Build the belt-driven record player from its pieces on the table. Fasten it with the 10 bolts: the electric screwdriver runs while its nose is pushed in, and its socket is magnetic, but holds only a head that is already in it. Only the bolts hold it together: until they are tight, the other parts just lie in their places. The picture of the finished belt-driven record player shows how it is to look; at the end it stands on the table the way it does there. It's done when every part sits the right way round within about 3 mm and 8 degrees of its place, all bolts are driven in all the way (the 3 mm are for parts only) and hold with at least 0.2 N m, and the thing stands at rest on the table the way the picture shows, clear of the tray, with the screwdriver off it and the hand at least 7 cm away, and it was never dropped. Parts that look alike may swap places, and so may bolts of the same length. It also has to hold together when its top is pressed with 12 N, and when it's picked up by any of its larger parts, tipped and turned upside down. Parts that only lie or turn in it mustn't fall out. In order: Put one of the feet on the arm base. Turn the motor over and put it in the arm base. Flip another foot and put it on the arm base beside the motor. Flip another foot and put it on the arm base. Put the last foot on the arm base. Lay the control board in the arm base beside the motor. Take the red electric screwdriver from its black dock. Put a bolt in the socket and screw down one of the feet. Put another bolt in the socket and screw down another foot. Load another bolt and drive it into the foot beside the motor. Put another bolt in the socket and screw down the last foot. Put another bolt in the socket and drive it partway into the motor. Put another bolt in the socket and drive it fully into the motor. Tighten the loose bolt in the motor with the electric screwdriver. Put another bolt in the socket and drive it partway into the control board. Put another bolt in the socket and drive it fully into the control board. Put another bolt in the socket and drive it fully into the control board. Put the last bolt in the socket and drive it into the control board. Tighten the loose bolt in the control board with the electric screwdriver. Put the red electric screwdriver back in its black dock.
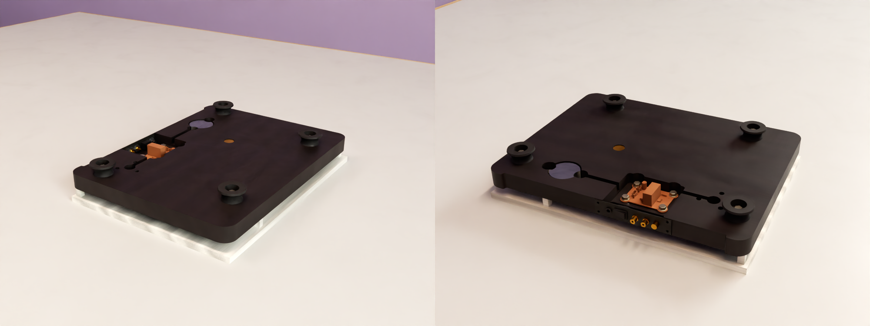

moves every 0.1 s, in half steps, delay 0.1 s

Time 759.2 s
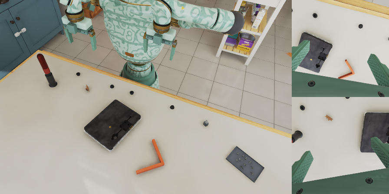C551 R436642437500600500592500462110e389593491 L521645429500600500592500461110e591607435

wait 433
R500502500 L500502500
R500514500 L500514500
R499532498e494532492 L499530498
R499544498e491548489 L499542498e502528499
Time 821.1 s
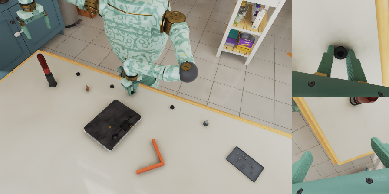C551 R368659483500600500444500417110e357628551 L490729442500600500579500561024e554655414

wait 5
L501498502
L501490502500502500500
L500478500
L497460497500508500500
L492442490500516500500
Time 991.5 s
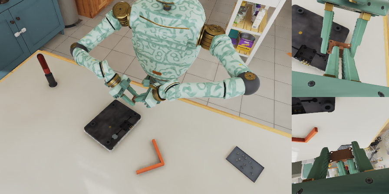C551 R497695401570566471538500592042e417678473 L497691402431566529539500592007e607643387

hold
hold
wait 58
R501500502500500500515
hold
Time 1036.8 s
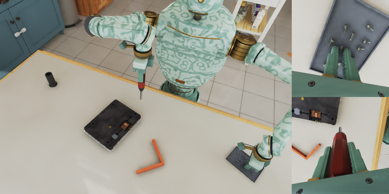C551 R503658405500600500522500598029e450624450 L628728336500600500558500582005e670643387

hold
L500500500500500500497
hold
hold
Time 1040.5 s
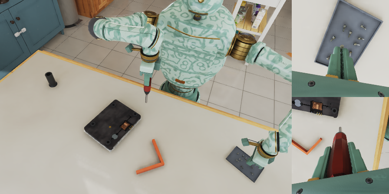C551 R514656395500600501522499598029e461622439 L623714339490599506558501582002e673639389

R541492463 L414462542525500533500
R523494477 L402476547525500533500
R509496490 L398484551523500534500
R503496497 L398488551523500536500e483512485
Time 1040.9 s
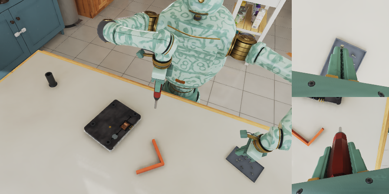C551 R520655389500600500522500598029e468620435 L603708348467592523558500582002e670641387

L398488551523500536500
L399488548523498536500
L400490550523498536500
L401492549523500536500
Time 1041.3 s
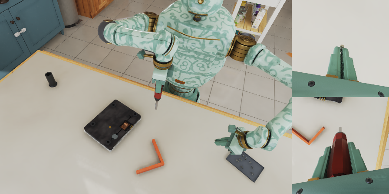C551 R521655389500600500522500598029e468621434 L581706359446575538557500582002e665645383

L401492549523500534500
L400492550523498534500
L401490549523498536500e463542485
L403490549523498536500
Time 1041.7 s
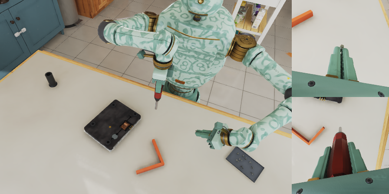C551 R521655389500600500522500598029e468621434 L560704370430552549557500582002e657654379

L403492549523498534500
L403492549523498534500
L405492548523498534500
L407492547519498531500
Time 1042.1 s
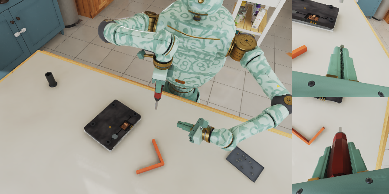C551 R521655389500600500522500598029e468621434 L540702380421525555557500582002e647667377

L409494546514498524500e436552503
L417496541511498515500
L441498531
L465500521
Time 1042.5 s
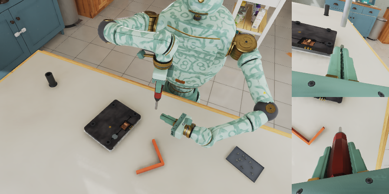C551 R521655389500600500522500598029e468620435 L524701387418511557557500582002e634675378

L482498509501498502500
L492498506
hold
hold
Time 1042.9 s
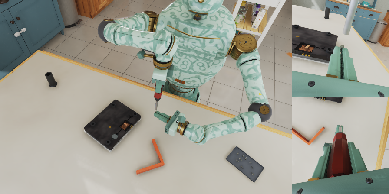C551 R521655389500600500522500598029e468620435 L520701389418510556556500583002e633676378

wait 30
R501498502
R501502502
R501508502
R501516502
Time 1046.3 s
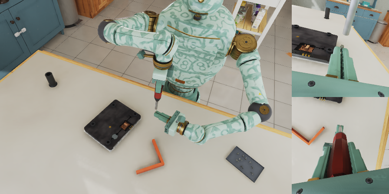C551 R521657389500600500522500598029e468621434 L520701389418510556556500583002e633676378

R503520501
R501518502
R501512502
R501508502
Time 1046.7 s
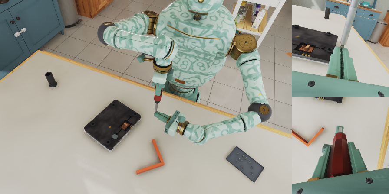C551 R521661389500600500522500598029e467624434 L520701389418510556556500583002e633676378

R501506502
R501508502
R499508503
hold
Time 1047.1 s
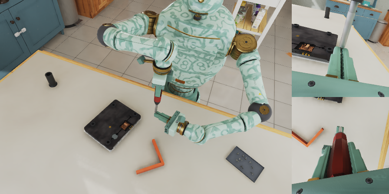C551 R521662389500600500522500598029e467625434 L520702389418511556556500583003e633676378

R501506502
hold
hold
R501502502
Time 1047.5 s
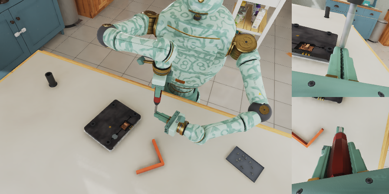C551 R521663389500600500522500598029e467625434 L520702389418511556556500583003e633676378

R501500502
R501496502
R501494502
R501494502
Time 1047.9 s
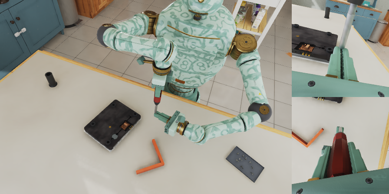C551 R521662389500600500522500598029e467625434 L520701389418511556556500583003e633676378

hold
hold
hold
hold
hold
hold
R501496502
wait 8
L500500500500500500514
L500500500500500500506
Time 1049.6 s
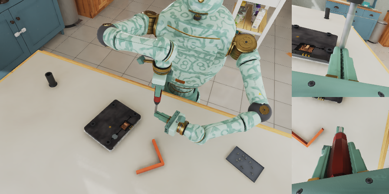C551 R521662389500600500522500598029e467625434 L520701389418510556556500583002e633677378

hold
hold
hold
hold
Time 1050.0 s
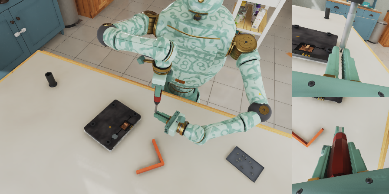C551 R521662389500600500522500598029e467625434 L520701389418510556556500583007e633677378

hold
R498496505 L504498500
R489498509 L513498495499500498500
R471500519 L533498484500500494500
R454504525 L555498475500500485500
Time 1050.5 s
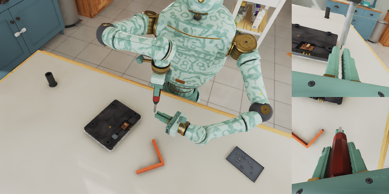C551 R516662391500600500522500598029e464625436 L525701386418513556556498583007e635675378

R438508532 L577500470501496471500
R428512536 L593506468501494456500
R425514538 L599510468504492446500e564412497
R424516536 L602514469503488445500
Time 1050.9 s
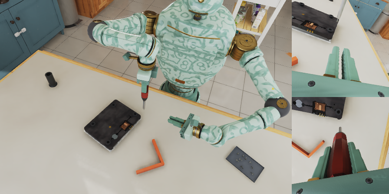C551 R500666399500600500522500598029e452628447 L545703379423538551547479586007e649661377

R425516533 L604514468502484443500
R425514533 L605512467500482442500
R426514535 L607512466498480442500e543428519
R425516533 L607512466499476444500
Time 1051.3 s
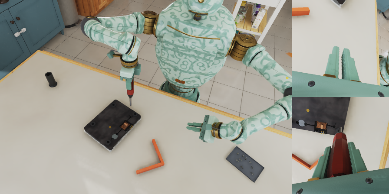C551 R486669405500600500522500598029e442631460 L565706373436564542526466590007e661645381

R426518531 L605510465495474446500
R429520527 L605510465493472447500
R436524524 L607512466491470447500
R448524521 L609514466489468448500e532490526
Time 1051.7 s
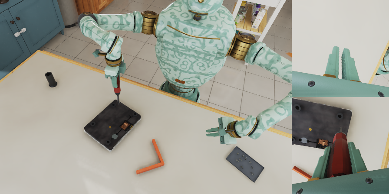C551 R471675411501600500522500598029e436634473 L588708365458586527492466594007e669636387

R469518515 L608514464486468450500
R488512507 L608516462483466453500e530508525
R497504503 L606518463482464456500
R499500503 L599526468481468460500e521516519
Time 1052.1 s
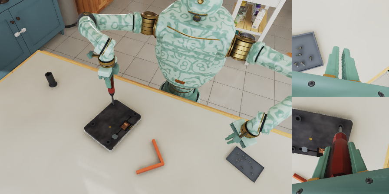C551 R466678413500600500522500598029e435637477 L611712357484598509459485590007e676638392

L580538473485476469500
L560546482489484479500
L532538489493492488500
R501498502 L512524497
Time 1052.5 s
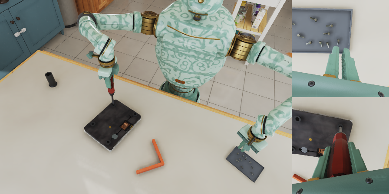C551 R466678413500600500522500598029e435637477 L623720353499600500447500585007e678641394

L504512500
L503506501500500500500
hold
hold
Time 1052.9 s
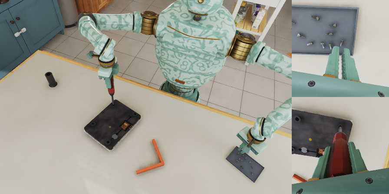C551 R466678413500600500522500598029e435637477 L624722353500600500447500584007e678641394

hold
hold
hold
hold
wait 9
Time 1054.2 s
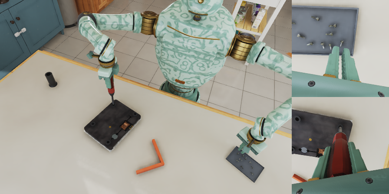C551 R466678413500600500522500598029e435637477 L624722353500600500447500585007e678641394

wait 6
R502500499
R502502499
R502504499
R501504502
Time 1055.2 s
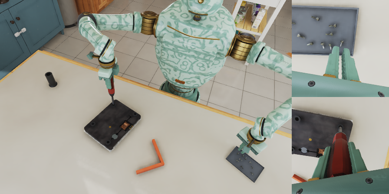C551 R466680413500600500522500598029e435637477 L624722353500600500447500585007e678641394

R501504502
R500504500
R500502500
R500502500
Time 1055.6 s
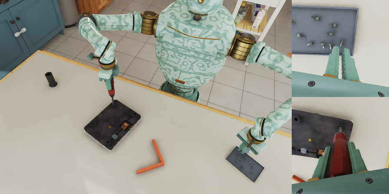C551 R466681413500600500522500598029e435638477 L624722353500600500447500585007e678641394

R501502502
R498504501
R498504501
R500504500
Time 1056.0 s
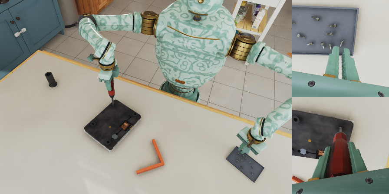C551 R466682412500600500522500598029e435638477 L624722353500600500447500585007e678641394

R501502502
R501496502
hold
hold
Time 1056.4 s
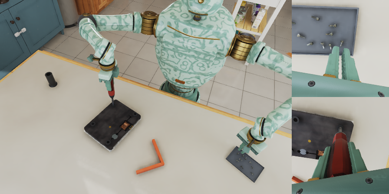C551 R466682413500600500522500598029e435638477 L624722353500600500447500585007e678641394

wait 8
R501498502
R503498501
R503498501
hold
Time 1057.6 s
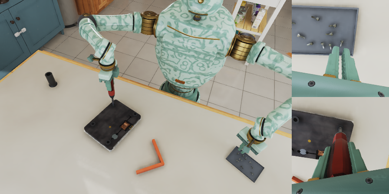C551 R466683413500600500522500598029e435639477 L624722353500600500447500585007e678641394

R499498503
hold
R498498501
hold
R499498498
